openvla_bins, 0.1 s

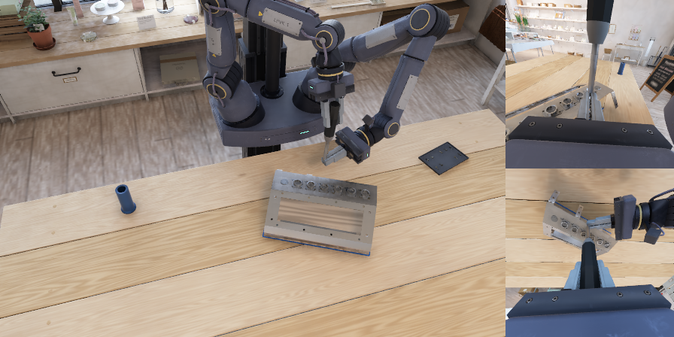R 216 -128 1136, 14 88 46, 92 -28 26, 28. L 222 -24 1269, -85 49 -20, -51 -64 57, 2. Base. Camera 1092, -1 -67 -75

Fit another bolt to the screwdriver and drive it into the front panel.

128 128 128 128 128 128 0 128 128 128 128 128 128 39 128 128 128
